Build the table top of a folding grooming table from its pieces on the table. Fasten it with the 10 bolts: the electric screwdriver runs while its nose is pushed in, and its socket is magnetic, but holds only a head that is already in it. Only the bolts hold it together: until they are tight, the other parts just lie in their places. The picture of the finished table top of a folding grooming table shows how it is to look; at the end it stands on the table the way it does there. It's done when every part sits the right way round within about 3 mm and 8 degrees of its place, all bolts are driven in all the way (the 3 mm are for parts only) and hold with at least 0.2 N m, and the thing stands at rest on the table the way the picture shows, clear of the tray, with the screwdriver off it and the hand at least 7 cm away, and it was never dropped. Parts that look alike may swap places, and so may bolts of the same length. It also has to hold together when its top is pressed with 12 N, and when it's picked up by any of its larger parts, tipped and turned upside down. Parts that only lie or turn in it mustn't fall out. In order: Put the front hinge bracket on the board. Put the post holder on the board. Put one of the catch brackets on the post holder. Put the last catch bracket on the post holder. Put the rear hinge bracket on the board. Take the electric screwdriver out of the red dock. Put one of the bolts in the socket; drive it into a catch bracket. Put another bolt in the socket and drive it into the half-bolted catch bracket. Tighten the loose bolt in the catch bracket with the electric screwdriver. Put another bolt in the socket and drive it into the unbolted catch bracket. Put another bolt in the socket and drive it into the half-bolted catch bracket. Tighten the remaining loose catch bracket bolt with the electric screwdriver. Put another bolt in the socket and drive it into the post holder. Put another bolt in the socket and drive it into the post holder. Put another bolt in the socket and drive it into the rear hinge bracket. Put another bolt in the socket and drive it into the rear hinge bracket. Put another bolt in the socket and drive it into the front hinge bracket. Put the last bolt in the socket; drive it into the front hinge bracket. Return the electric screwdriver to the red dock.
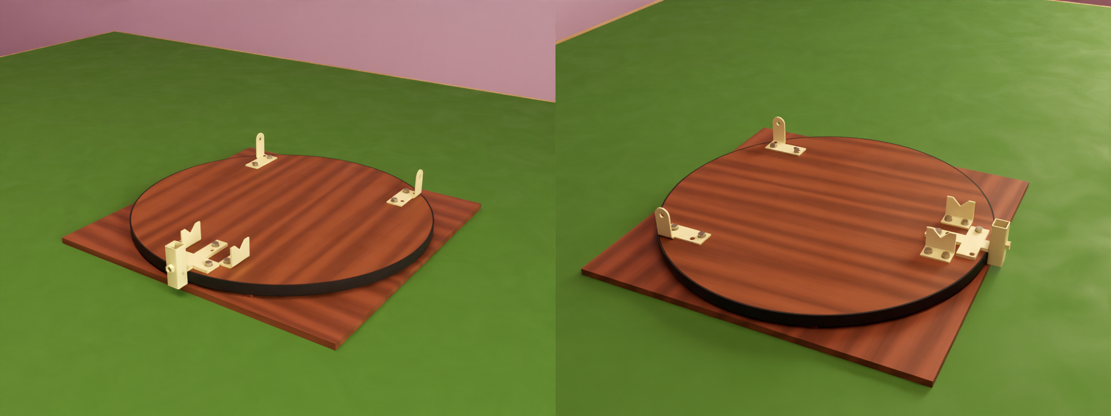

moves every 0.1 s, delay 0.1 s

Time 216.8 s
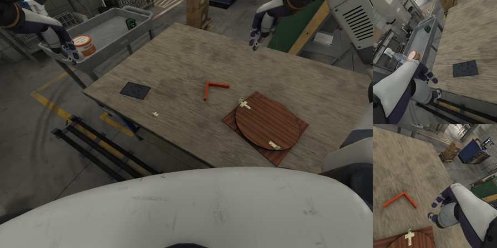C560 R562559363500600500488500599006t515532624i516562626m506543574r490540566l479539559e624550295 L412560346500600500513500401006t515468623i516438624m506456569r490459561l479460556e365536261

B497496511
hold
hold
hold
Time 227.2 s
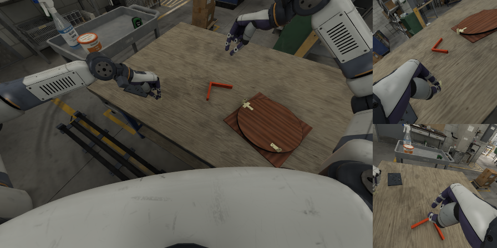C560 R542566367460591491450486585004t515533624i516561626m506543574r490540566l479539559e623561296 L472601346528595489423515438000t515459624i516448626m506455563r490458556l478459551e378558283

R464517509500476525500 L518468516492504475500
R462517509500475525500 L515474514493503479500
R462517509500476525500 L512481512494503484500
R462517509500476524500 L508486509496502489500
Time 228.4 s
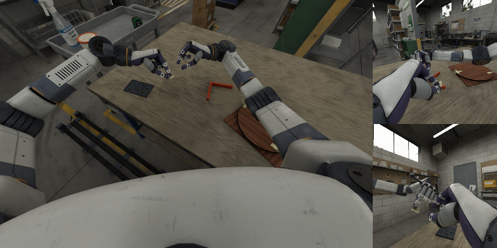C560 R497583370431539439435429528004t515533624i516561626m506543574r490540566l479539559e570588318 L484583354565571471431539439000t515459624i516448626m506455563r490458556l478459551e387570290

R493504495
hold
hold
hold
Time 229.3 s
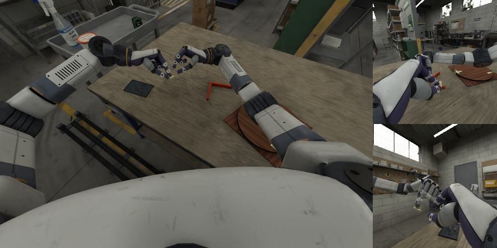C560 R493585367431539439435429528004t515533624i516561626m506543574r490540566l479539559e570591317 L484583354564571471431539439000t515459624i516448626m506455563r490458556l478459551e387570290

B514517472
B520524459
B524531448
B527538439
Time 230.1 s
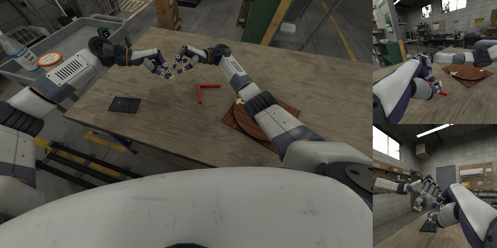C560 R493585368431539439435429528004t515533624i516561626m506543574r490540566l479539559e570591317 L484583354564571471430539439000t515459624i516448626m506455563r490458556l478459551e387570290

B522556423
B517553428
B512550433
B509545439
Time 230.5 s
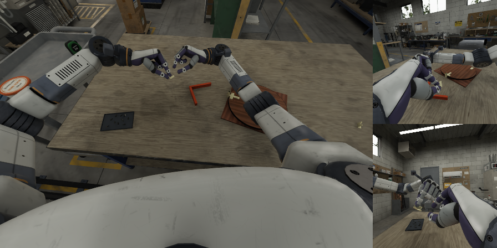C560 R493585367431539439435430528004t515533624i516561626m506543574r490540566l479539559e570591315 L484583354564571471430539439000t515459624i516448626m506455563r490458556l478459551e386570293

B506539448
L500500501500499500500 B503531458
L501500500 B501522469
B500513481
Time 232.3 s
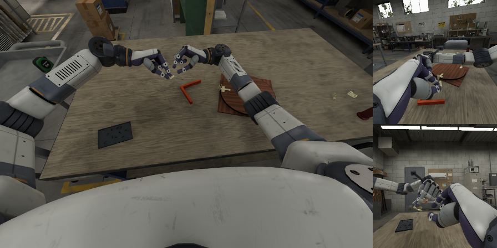C560 R493585368431539439435429528004t515533624i516561626m506543574r490540566l479539559e570591317 L484583354565571472431539439000t515459625i516448626m506455563r490458556l478459551e387570290

hold
Lt501492497
hold
hold
hold
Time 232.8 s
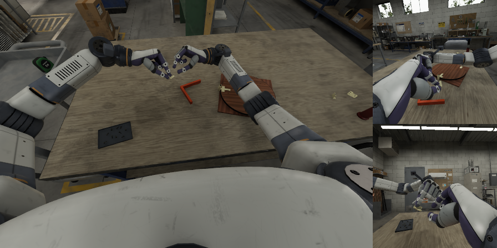C560 R493585368431539439435429528004t515533624i516561626m506543574r490540566l479539559e570591317 L484583354565571472431539439000t515459624i516448626m506455563r490458556l478459551e387570290

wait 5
Li501509497
hold
hold
hold
hold
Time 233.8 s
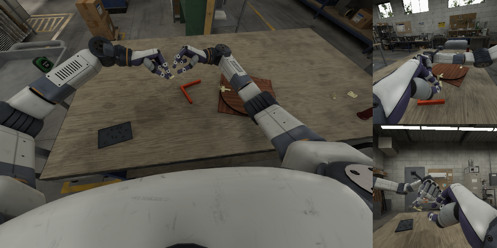C560 R493585368431539439435429528004t515533624i516561626m506543574r490540566l479539559e570591317 L484583354565571472431539439000t515459624i517448626m506455563r490458556l478459551e387570290

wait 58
Lt502493498
hold
hold
R500500493501504502500 Lt501491497
R501500484503510505500
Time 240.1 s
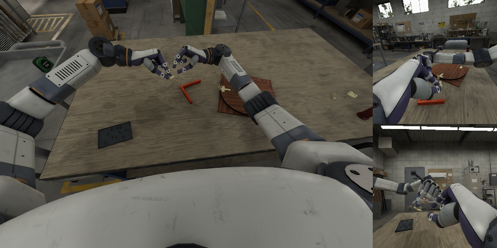C560 R493585368431539439435429528004t515533624i516561626m506543574r490540566l479539559e570591317 L484583354565571472431539439000t516460625i517449626m506455563r490458556l478459551e387570290

R501501478503513507500
R499501478503512507500 Lt501492498
R494503484502508504500
R492504490
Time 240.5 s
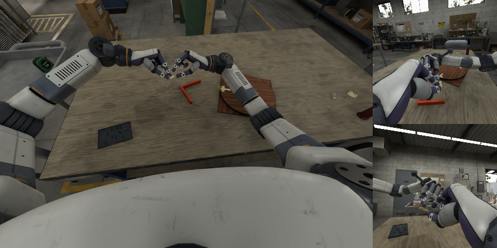C560 R492585361420536452445423534004t515533624i516561626m506543574r490540566l479539559e579602306 L484583354565571472431539439000t515460624i517449626m506455563r490458556l478459551e387570290

R494503496
R497502499
hold
Rt500503500i500496500
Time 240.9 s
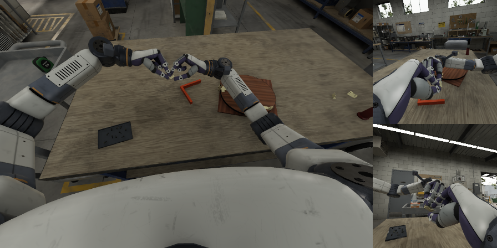C560 R490586358418535454447423535004t515533624i516561626m506543574r490540566l479539559e580605304 L484583354565571472431539439000t515460625i517449626m506455563r490458556l478459551e387570290

Rt500504500i500495500
Rt500504500i501494500
Rt500504500i501494500
Rt500504500i501494499
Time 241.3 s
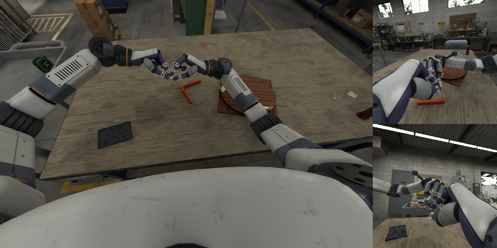C560 R490587358418535454447423535000t515536624i516556626m506543574r490540566l479539559e579605304 L484583354565571472431539439000t515460625i517449626m506455563r490458556l478459551e387570290

Rt500504500
Rt500501500i500498499 Lt502491497
Rt500504498i501494498m500500499
Rt500507497i501490497m500500497r500500497l500500497 Lt502492497
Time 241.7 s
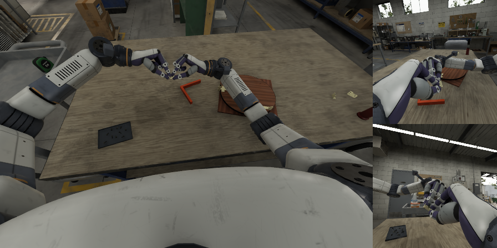C560 R490586358418535454447423535000t515539625i517553626m506543574r490540566l479539559e579605304 L484583354565571472431539439000t515460625i517449626m506455563r490458556l478459551e387570290

hold
Rm500500497r500500497l501500497
Ri501492497m500500497r500500497l501501498
Rm500500497r500500497l501501498
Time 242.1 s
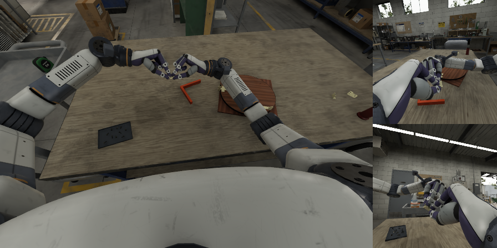C560 R490586358418535454447423535000t515539624i517551626m506543571r490540563l479539556e579605304 L484583354565571472431539439000t515460624i517448626m506455563r490458556l478459551e387570290

Rm500500497r500500497l500500498
Rm500500497r500500497l500500498
Rm500500497l500500498
Rm500500497r499501498l500501498
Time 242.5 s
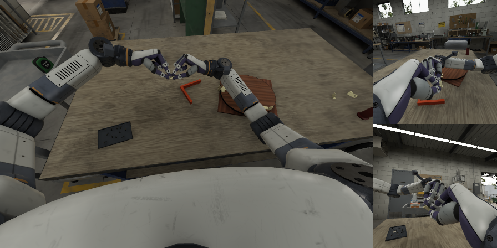C560 R490586358418535454447423535000t515539624i517551625m506543567r491540559l479540554e579605304 L484583354565571472431539439000t515460624i517448626m506455563r490458556l478459551e387570290

Rm500501498
Rr500501499
Rm500501499r500502499
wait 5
Lt501495499i501505499
Lt500499500i500501500
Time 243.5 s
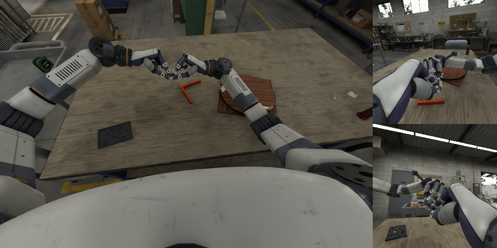C560 R490586358418535454447423535000t515539624i517551625m506545564r490542557l479541552e579605304 L484583354565571472431539439000t515460624i517448626m506455563r490458556l478459551e387570290

Lt500502500i500498500
Lt500503499i499496500
Lt501505499i499490500m500501502r500501502l500501502
Rt501507498 Lt500505499i498488500m500501506
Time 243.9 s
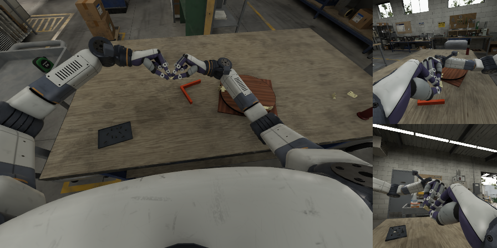C560 R490587358418535454447423535000t515539624i517551625m506545564r490542557l479541552e579605304 L484583354565571472431539439000t515462625i517448626m506455563r490458556l478459551e387570290

Lt500502500i499494499r500501506l500502505
Li500499500r500501504l500501503
Ri501493498 Li500502500m500500502
Lt500499500m500500502r500500502l501500502
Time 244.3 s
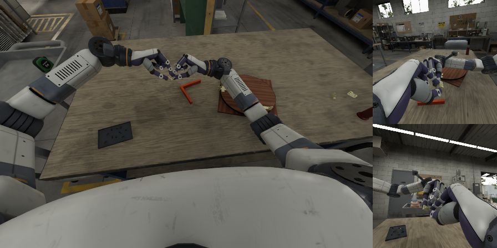C560 R490587358418535454447423535000t515539624i517551625m506545564r490542557l479541552e579605304 L484583354565571472431539439003t515466624i516440626m506456569r490459562l478461556e387570290

L499499500m500500502r500500502
L497496501m500500502r500500502
L492491504m500500502r500500502l500500502
L486486506m500500502r500500502
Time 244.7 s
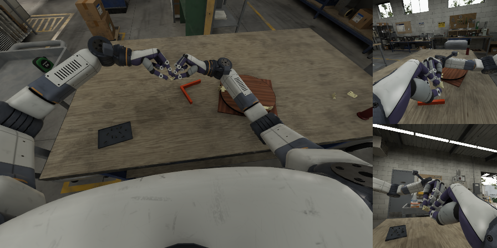C560 R490587358418535454447423535000t515539624i517551625m506545564r490542557l479541552e579605304 L484583354565571472431539439001t515465624i516441625m506457571r490460564l479461557e387569290

L478481506500498502500m500500502
L468477504499494505500
R505500500499503498500 L460477500499488509500i500499500
R516502501497509492500 L456482494498482514500e469464470
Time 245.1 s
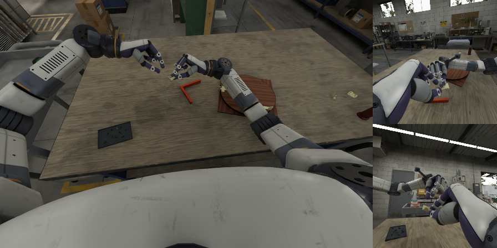C560 R490587358418535454447423535000t515539624i517551625m506545564r490542557l479541552e579605304 L475575357563573474432536436001t515465624i516441625m506457574r490460566l479461559e383565288

R529505502495516486500e549491483 L455486489497478517500t500501500
R538507503494522481500 L455486488497476518500
R543508503493526478500 L455486489497476519500i500499500
R543509503492527476500 L455489489497477519500
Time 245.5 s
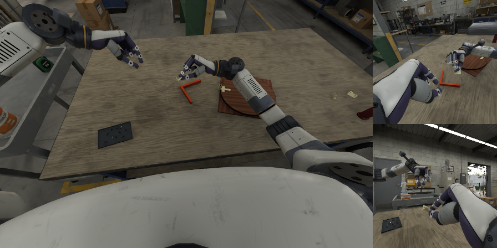C560 R500589360418547468443435551000t515539624i517551625m506545564r490542557l479541552e596602298 L456569354552585488447521418002t515466624i516441625m506457574r490460566l479461559e371550274

R542509504492526476500 L455488490497477518500t500501500
R542508505492526477500 L454488490497477518500
R543507505492527477500 L454488490497477518500i500499500
R541508505492526477500i501494498 L457488490497479517500
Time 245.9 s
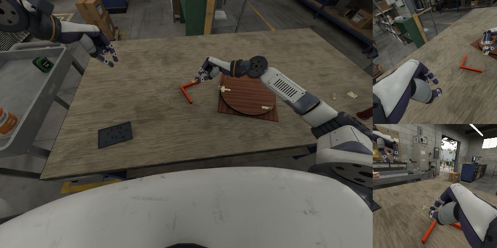C560 R518594362430571490450461577000t515539624i517551625m506545564r490542557l479541552e620582289 L436565351530595499474507404004t515467624i516440625m506457574r490460566l479461559e366541263

R540510507492527476500 L462490491497481515500
R541511508492528476500t502508498 L467492493497483514500
R542510508492528476500t502508497 L472494495497486512500
R541511507492527476500 L479495496497490509500
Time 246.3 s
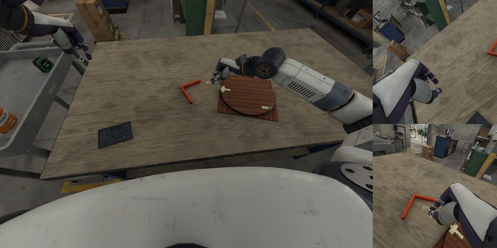C560 R536598364456590503474484595000t515539624i517550625m506545564r490542557l479541552e628570286 L419561347509600501502501400004t515467624i516439625m506457574r490460566l479461559e365537259

R540512508492527476500 L485497497498493506500
R538514509492525477500
R531517508493521481500 L498500500
R519525505495513487500 L500500500500500501500
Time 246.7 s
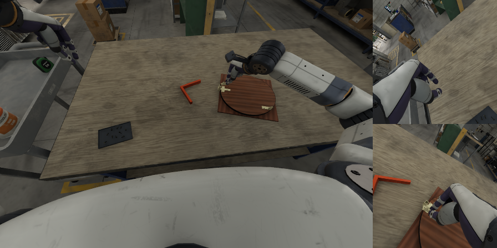C560 R554603367487599504508497600000t515539624i517551625m506545564r490542557l479541552e625569291 L412559346501600500513500401004t515467624i516439625m506457574r490460566l479461559e365536259

R508529502497506493500
R502527500
R500519500
R500510500
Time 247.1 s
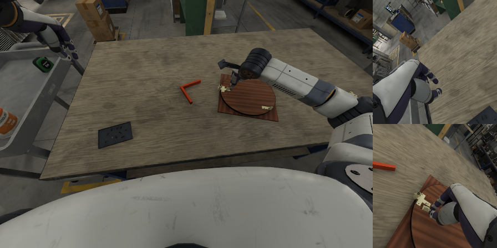C560 R560613368499600500520500598000t515539624i517550625m506545564r490542557l479541552e622573293 L412559346500600500513500401004t515467624i516439625m506457574r490460566l479461559e365536259

hold
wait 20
Rt502508498
hold
hold
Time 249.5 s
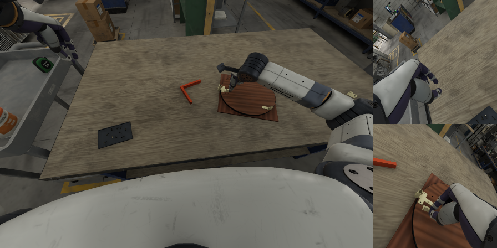C560 R560616368500600500520500598000t515539624i517550625m506545564r490542557l479541552e622573293 L412559346500600500513500401004t515467624i516439625m506457574r490460566l479461559e365536259

Ri501495498
hold
hold
hold
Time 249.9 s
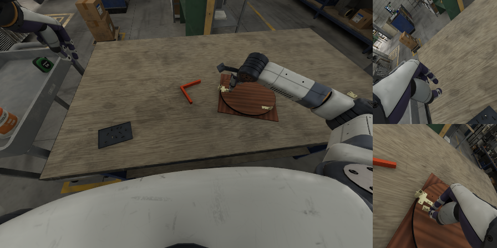C560 R560616368500600500520500598000t515538624i517550625m506545564r490542557l479541552e622573293 L412559346500600500513500401004t515467624i516439625m506457574r490460566l479461559e365536259

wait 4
Ri500496499
Rt502509497
hold
Rt502509497
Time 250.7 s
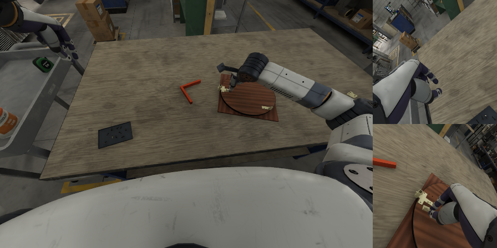C560 R560616368500600500520500598000t516539624i517551625m506545564r490542557l479541552e622573293 L412559346500600500513500401004t515467624i516439625m506457574r490460566l479461559e365536259

hold
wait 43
Rt501508497
hold
hold
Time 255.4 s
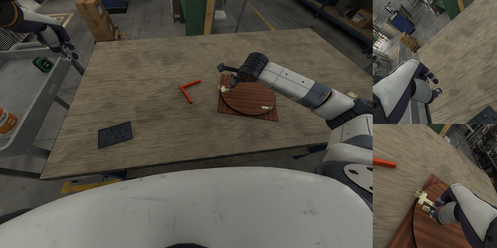C560 R560616368500600500520500598000t515539624i517551625m506545564r490542557l479541552e622573293 L412559346500600500513500401004t515467624i516439625m506457574r490460566l479461559e365536259

hold
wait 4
R500501500502502501500t502507498
R501501500504506501500t502506498i501496498m500500501
R502503501506509502500t501505499r500500501l500500501
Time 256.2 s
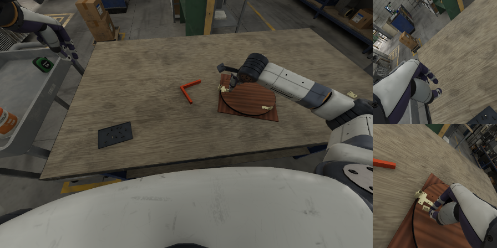C560 R560616368499600501522499598000t515539624i517551625m506545564r490542557l479541552e622574293 L412559346500600500513500401004t515467624i516439625m506457574r490460566l479461559e365536259

R502505501507509502500i501497499m500500502e501502498
R502507500506507501500r500499502 Le500497499
R501509500t501506498i500499500m500499502l500499501
R499509500
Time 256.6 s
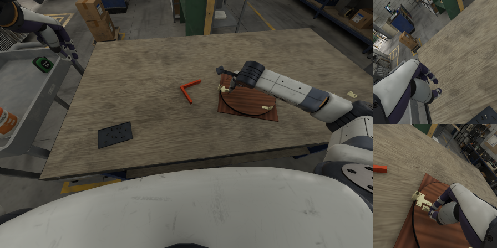C560 R561618369498599510533491594000t515538625i517550625m506545566r490542558l478541553e622575292 L412559346500600500513500401004t515467624i516439625m506457574r490460566l479461559e365536259

R499506500r500500501l501500501
Rm500500501
Rr500500501
R501500500l500500501
Rt501504499
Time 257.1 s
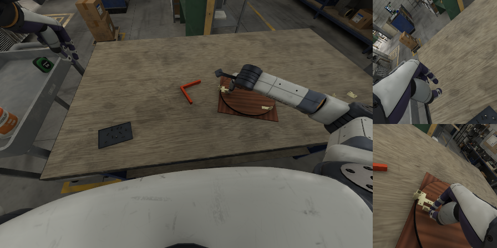C560 R561620369498599510533491594000t515539624i517552626m506544567r490541560l479541554e622576292 L412560346500600500513500401004t515467624i516439625m506457574r490460566l479461559e365536259

hold
Rm500500501
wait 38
R500501499502501500500
R500503499503501500500
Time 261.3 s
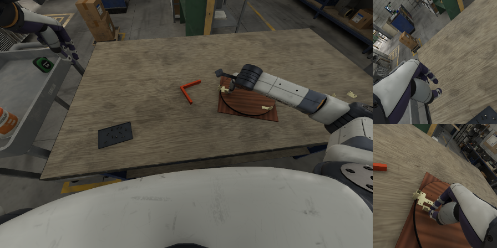C560 R561620369498599510533491594000t515539624i517552626m506544568r490541560l479541555e622576292 L412560346500600500513500401004t515467624i516439625m506457574r490460566l479461559e365536259

R501504499
R501503500
hold
hold
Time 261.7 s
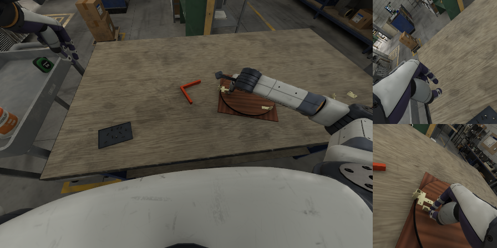C560 R561622369498599513534489594000t515539624i517552626m506544568r490541560l479541555e622576291 L412560346500600500513500401004t515467624i516439625m506457574r490460566l479461559e365536259

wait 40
Rt501504499
Rt501501500i500499500
Rt500499500i500501500
Rt500497500i500503500
hold
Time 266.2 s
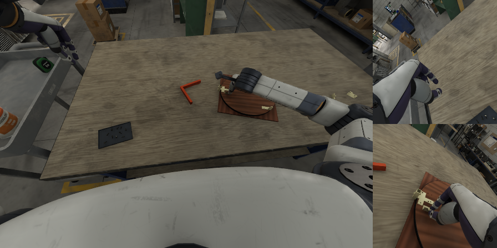C560 R561622369498599513534489594000t515538624i517552626m506544568r490541560l479541555e622576291 L412560346500600500513500401004t515467624i516439625m506457574r490460566l479461559e365536259

hold
Ri499505501
hold
hold
